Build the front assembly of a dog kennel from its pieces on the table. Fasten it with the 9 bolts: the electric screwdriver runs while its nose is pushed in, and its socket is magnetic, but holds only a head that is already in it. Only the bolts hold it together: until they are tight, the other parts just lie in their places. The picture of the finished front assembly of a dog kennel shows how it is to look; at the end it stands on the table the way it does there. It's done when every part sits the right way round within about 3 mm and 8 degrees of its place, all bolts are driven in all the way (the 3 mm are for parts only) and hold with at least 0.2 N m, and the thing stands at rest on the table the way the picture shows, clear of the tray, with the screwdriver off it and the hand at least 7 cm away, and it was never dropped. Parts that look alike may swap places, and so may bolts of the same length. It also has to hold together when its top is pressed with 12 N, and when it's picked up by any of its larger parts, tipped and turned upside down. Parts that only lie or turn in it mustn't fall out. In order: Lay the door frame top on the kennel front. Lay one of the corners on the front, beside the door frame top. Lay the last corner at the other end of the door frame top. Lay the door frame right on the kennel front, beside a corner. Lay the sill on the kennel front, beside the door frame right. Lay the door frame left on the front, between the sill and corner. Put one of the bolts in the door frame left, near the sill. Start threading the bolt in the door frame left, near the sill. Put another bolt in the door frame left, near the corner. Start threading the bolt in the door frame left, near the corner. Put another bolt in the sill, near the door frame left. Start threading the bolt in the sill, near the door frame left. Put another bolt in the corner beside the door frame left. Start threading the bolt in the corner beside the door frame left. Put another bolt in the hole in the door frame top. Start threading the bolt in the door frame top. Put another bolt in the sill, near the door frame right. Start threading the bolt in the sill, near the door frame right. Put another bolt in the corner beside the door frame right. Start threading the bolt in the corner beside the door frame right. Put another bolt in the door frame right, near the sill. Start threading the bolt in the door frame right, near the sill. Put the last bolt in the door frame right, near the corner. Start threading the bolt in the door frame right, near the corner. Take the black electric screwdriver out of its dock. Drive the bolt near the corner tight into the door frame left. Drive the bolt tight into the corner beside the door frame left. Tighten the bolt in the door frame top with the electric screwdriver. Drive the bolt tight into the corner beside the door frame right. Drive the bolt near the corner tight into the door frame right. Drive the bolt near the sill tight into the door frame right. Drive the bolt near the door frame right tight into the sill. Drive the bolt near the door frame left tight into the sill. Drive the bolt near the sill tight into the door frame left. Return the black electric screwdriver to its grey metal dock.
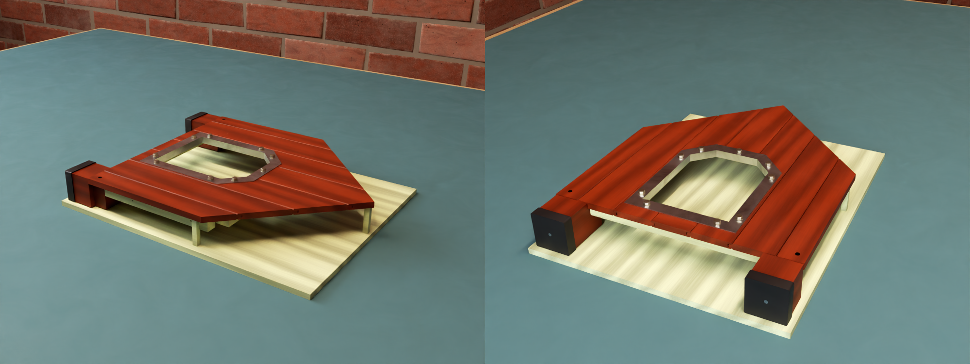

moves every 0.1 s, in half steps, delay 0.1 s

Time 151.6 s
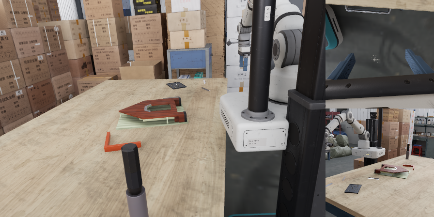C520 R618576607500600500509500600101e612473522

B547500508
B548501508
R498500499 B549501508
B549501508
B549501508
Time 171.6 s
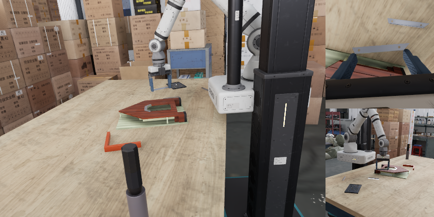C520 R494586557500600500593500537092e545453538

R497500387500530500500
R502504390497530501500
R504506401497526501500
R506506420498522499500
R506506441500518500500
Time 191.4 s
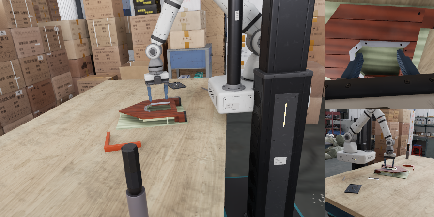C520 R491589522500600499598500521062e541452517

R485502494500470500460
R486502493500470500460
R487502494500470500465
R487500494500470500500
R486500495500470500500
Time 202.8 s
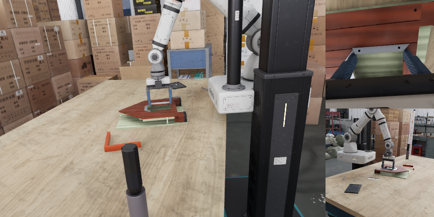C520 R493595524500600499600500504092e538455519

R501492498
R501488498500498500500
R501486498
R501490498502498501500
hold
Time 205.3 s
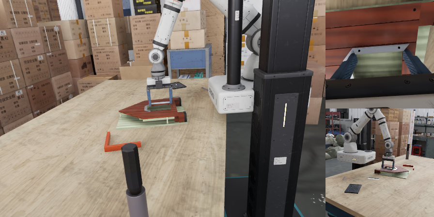C520 R493594523500600500600500506092e538455518

hold
hold
hold
hold
R500502500
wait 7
R500500500500500500504
hold
hold
hold
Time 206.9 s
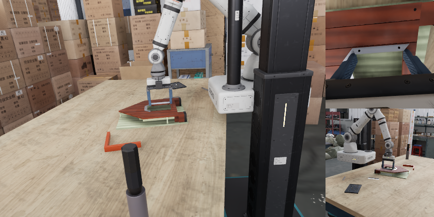C520 R493595523500600500600500506093e538455518

R500494500
R500484500
R500474500
R499470502
R499474502
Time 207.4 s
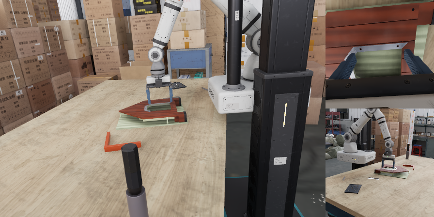C520 R493592523500600500600500506096e540453518

hold
R500496500
hold
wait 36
R501498506500498500500
R503494517500492500500
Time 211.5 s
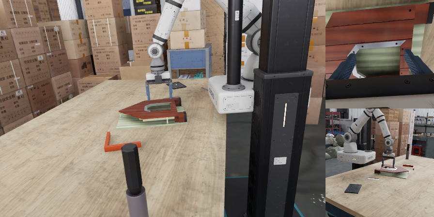C520 R493588523500600500600500506096e542451518

R506492533500482500500
R511492556500474500500
R517494574500466500500
R527498588498458499500
R534500596500454500500
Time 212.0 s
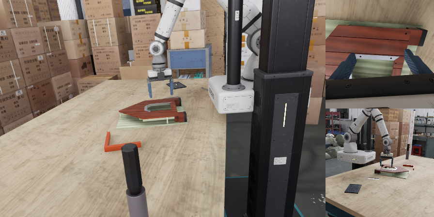C520 R496587537499600499596501528096e545450527

R541500600501452498500
R544498600501450498500
R544498595501450498500
R548498590502450501500
R554498587502450501500
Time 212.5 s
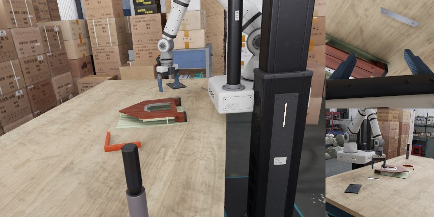C520 R507587563500600499574501567096e552449541

R561498585501450498500
R567500584501450498500
R570502579501448498500
R578502574501448498500
R583502570501450498500
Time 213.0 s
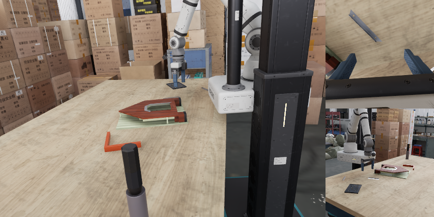C520 R524587584500600499536501593096e562449554

R584500569502450501500
R584500564502448501500
R587500561501448498500
R586504555501450498500
R583508549501454498500
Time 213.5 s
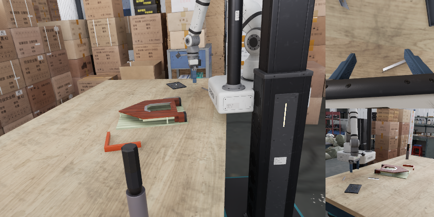C520 R547587602500600499490501600096e574448563

R574514538501460498500
R557522526501470498500
R538528516500480500500
R520528506500488500500
R508520503
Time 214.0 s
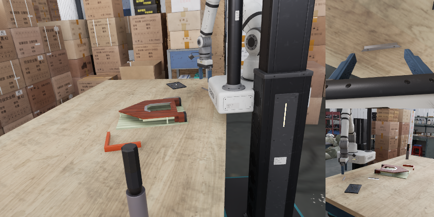C520 R562592609500600499464501593096e580451570

hold
R500502500
R500500500
hold
hold
hold
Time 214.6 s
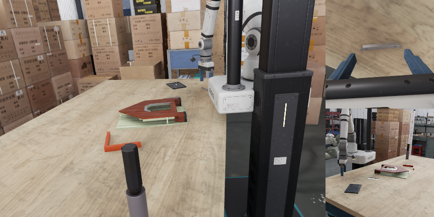C520 R563594609500600500462501592096e580452572

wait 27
R497504498
R489516498
R485528497500498500500
R483536496
R488536497
R492528497
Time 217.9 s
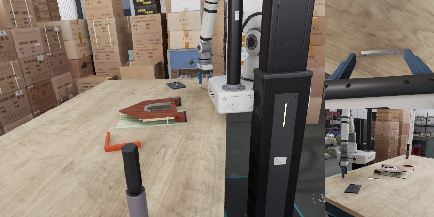C520 R560601609500600499461501592096e575457576

R498518499
hold
hold
hold
hold
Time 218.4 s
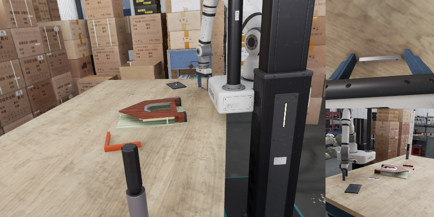C520 R559604609500600500461501592096e575459577

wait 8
R500502500
R500506500
R500508500
R500506500
R500504500
R500506500
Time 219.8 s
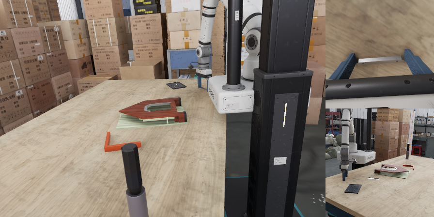C520 R559605609500600500461501592096e574460578

R500506500
R500500500
hold
hold
hold
hold
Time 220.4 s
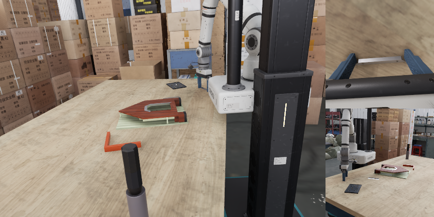C520 R559605609500600500461500592096e574460578

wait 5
R500500500500500500497
R501500498500500500508
hold
R500500500500500500508
hold
hold
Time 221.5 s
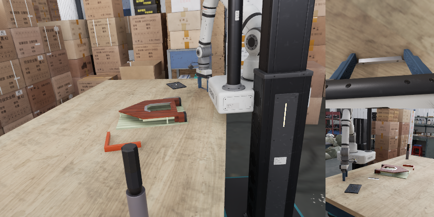C520 R559605609500600500461500592092e574460578

R500500500500500500497
hold
R500500500500500500497
hold
hold
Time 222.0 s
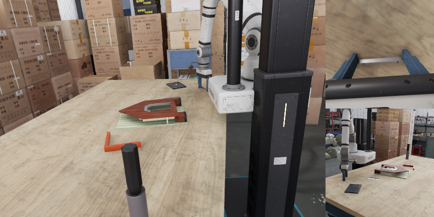C520 R559605609500600500461500592087e574460578

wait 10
R501498498
R501492498
R500482500
R500466500
R498450499
R491436496
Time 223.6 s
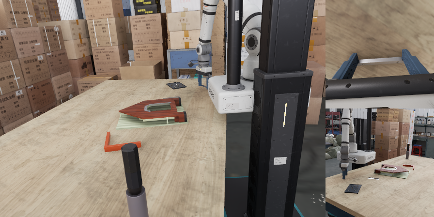C520 R559600609500600500461500592087e575457576

R480434491500502500500
R464446478500504500500
R447464464498506499500
R430480450498508499500
R419492441500508500500
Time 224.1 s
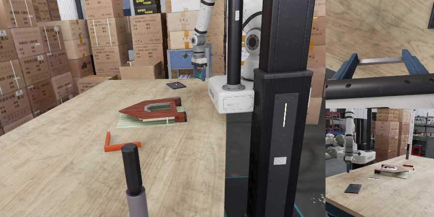C520 R550587603501600500464501593087e576448564

R418498432500508500500
R419500426500508500500
R421500420499510502500
R423500417499510502500
R430500414499510502500
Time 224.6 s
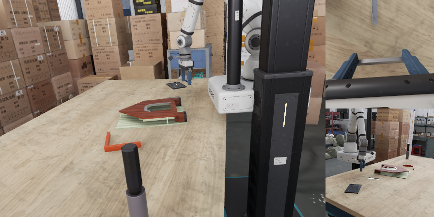C520 R529586584501600500472500596087e564447553

R438500410499508502500
R445500407499508502500
R450498403500510500500
R454498401500510500500
R459498400499510502500
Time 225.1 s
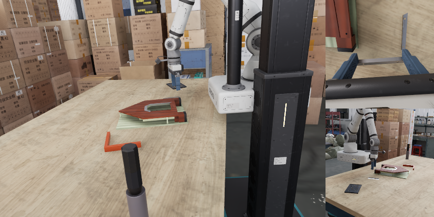C520 R513586560501600501480500598087e554447540

R465500399499510502500
R469500397499510502500
R474502393499508502500
R481502393497508501500
R488504403497508501500
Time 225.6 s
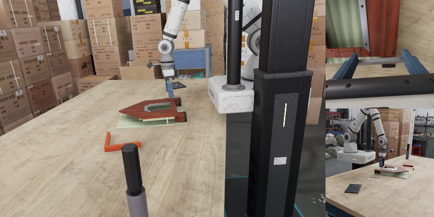C520 R504586532500600501489499599087e549446524

R493506418498508499500
R497508440500506500500
R499508463
R500504483497502501500
hold
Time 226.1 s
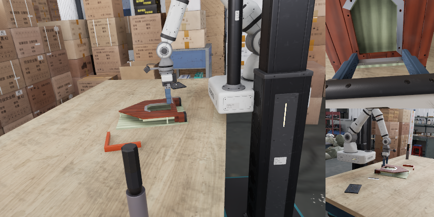C520 R503588515501600501494499600087e547447513

R500500500
hold
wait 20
R500500500
R501510498
R501520498
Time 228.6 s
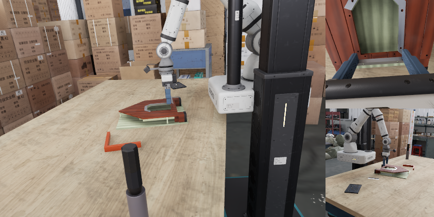C520 R503588515500600500495501600087e546448513

R501526496
R501526496
R502520497
R501512498
hold
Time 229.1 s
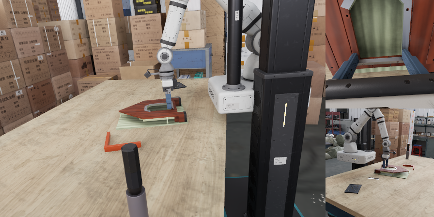C520 R503594514501600500495500600087e542451513

hold
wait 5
R499500502
hold
R499500502
hold
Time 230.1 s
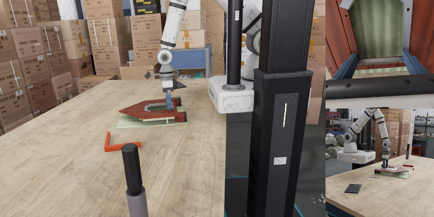C520 R503595514501600500495501600087e542451513

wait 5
R500500500502500501504
hold
R500498500500500500500
R500488500
R500478500
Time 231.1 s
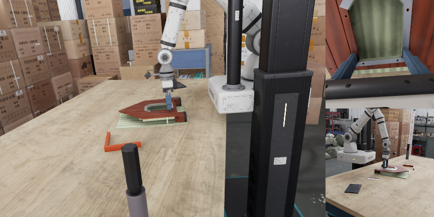C520 R503594515500600500494500600091e542451513

R500470500
R500470500
R500480500
hold
hold
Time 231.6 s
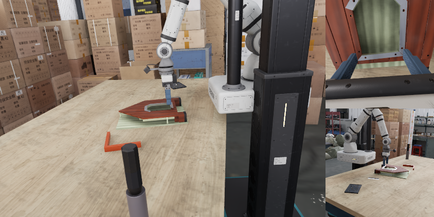C520 R503588514500600500494500600091e547447513

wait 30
R500500500500500500504
R500504500500502500500
R500510500500504500500
R500516500500504500500
R501518503500504500500
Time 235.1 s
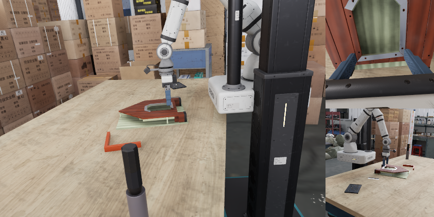C520 R503589514500600500496500600095e546448513

R501518503500504500500
R500518500
R500514500
R500510500
hold
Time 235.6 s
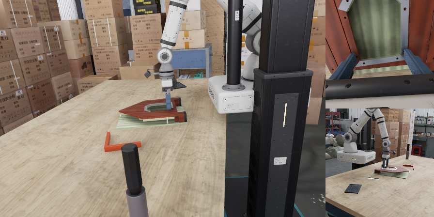C520 R503594515500600500498500600095e542451513

hold
R500500500
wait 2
R500500500500500500497
R500500500500500500496
R500500500500500500508
R500498500500500500497
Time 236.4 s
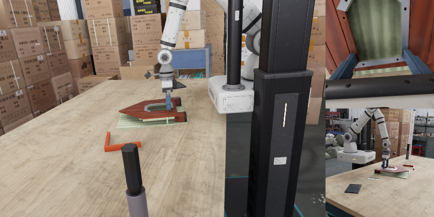C520 R503595515500600500498500600091e542451513

hold
hold
R500500500500500500497
hold
hold
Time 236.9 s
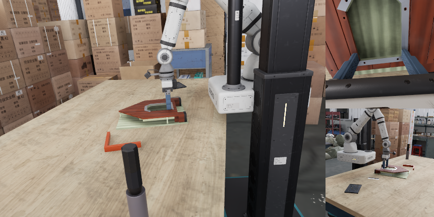C520 R503594515500600500498500600085e542451513

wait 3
R500500500500500500503
hold
hold
R500500500500500500497
hold
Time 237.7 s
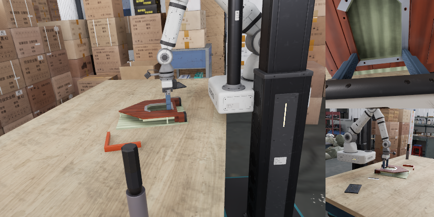C520 R503594515500600500498500600088e542451513

hold
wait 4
R500500500500500500503
hold
hold
R500498500500500500497
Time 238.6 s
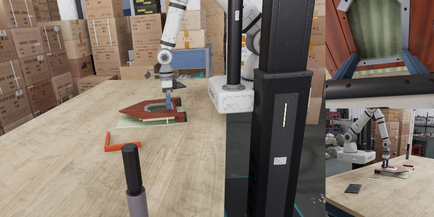C520 R503595515500600500498500600088e542451513

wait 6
R500500500500500500503
hold
hold
hold
R502500501500500500503
